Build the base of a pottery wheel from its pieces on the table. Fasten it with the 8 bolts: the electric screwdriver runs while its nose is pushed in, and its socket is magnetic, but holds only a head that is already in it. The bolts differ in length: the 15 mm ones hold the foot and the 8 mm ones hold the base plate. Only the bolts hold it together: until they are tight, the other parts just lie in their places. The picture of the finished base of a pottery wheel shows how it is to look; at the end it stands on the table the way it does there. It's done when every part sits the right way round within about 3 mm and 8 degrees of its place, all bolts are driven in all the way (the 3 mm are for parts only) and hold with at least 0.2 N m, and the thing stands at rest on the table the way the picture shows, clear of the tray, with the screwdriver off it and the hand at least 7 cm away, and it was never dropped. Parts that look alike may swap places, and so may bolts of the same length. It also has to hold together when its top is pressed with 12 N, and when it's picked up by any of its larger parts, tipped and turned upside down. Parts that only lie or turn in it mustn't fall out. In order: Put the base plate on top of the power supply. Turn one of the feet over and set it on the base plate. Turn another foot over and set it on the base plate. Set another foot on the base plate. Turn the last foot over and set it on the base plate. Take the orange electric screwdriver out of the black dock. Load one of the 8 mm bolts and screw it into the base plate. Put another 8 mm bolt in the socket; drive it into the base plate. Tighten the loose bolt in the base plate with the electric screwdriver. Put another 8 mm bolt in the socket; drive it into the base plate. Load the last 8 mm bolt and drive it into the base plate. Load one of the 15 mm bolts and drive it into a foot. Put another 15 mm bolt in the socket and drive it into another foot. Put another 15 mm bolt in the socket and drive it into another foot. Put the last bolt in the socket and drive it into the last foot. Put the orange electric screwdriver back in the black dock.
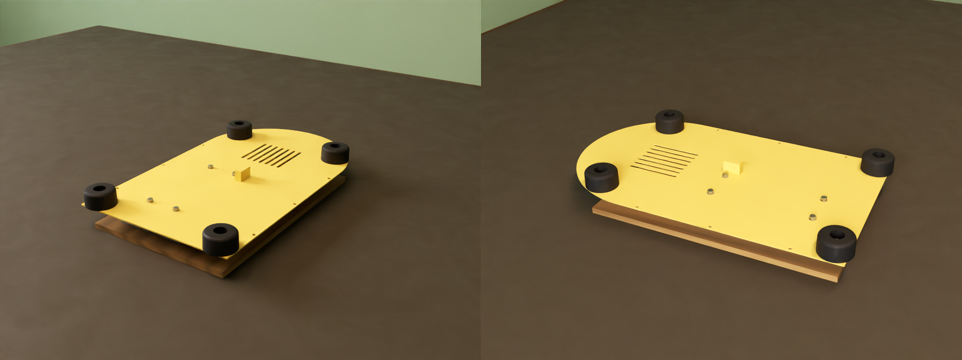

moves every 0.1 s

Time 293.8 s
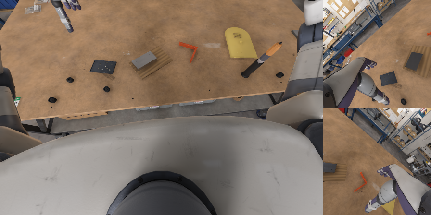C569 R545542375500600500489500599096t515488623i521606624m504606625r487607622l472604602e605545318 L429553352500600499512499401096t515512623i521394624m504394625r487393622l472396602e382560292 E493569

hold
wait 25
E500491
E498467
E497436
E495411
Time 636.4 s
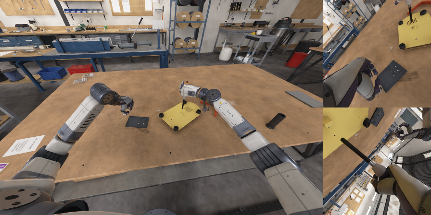C542 R534590406486504599402511485000t535564603i520538568m506537568r491532564l479531561e594593288 L452610365500600499468500405003t517467606i518440608m506457574r490459566l479461560e394603291 E512542

L510523504501482498500t500501500i500499500
Rl500509486 L512527505502477498500
L513531506502474498500
L514532506502473498500
Rr499510488 L514530505502475498500t500501500i500499500
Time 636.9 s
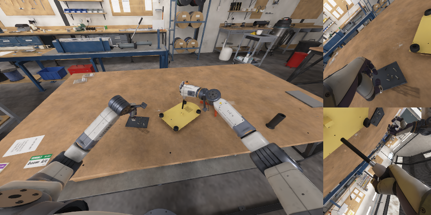C542 R534590406486504599402511485000t535564603i520538568m506537568r491533564l478531561e594593288 L459625368504600503510503401005t517467606i518439608m506457574r490459566l479461560e404613290 E512542

L513528504502477498500
L510522504502481499500
Rm499509490 L507515503501487499500
L504508502501493499500
Ri502509490 L501504500500497500500
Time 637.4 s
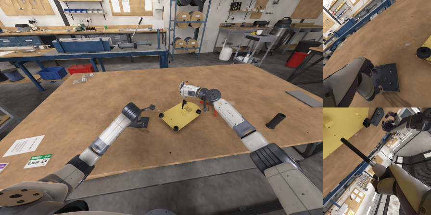C542 R534590406486504599402511485000t535564603i520538568m505537568r491532564l478531561e594593288 L463634370505600506534504406006t517468606i518438608m506457574r490459566l479461560e414619289 E512542

Rl499509486
hold
Ri501509490m500509490
hold
hold
hold
hold
hold
Rl500509485
hold
Rr499511489
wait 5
Ri500509490
hold
hold
hold
Ri501509490
Rl501509485
hold
hold
L502504501
Rl500509485 L505512503
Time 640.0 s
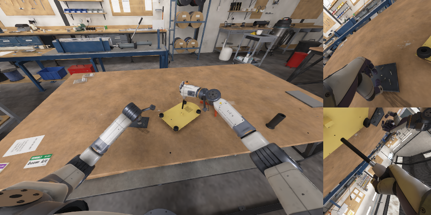C542 R534590406486504599402511485000t535564603i520538568m505537568r491533564l479531561e594593288 L463634370505600506535504406006t517468606i518438608m506457574r490459566l479461560e415619289 E512542

L506520503501500500500
L505524503
L503521501
Rm500509489 L501513500
L500506500
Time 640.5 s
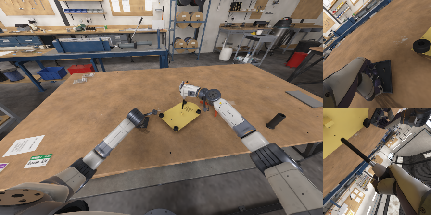C542 R534590406486504599402511485000t535564603i520538568m505537568r491533564l478531561e594593288 L465643371505600507535505406006t517468606i518438608m506457574r490459566l479461560e416622286 E512542

hold
hold
Ri502509490
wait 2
Ri501509490 L500501500
hold
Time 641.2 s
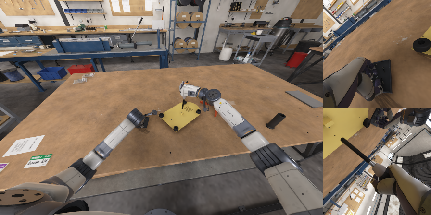C542 R534590406486504599402511485000t535564603i520538568m506537567r491532564l478531561e594593288 L465644371505600507535505406006t517468606i518438608m506457574r490459566l479461560e416622286 E512542

Rr499510488
Rm500509490 L500502500t500499500i500501499
Rl499509486 Lt500497499i500503498m500500499r500500499l500500499
Lm500500497r500500497l500500497
hold
Li500502500m500500497r500500497l501500497
Lt500498500m500500497r500500497l501499498
Lm500500497l500499498
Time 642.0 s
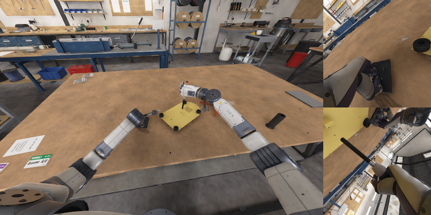C542 R534590406486504599402511485000t535564603i520538568m506537568r491532563l478531561e594593288 L465644371505600507535504406001t518465605i518442607m507457570r490459562l479460556e416622286 E512542

Lt500498500i500501500m500500497r500499498l500500498
Ri500509490 Li500501500m500500497r499499498l500500498
Rl500509485 Li500502500m500499498
Li500501500
Lt500499500i500501500
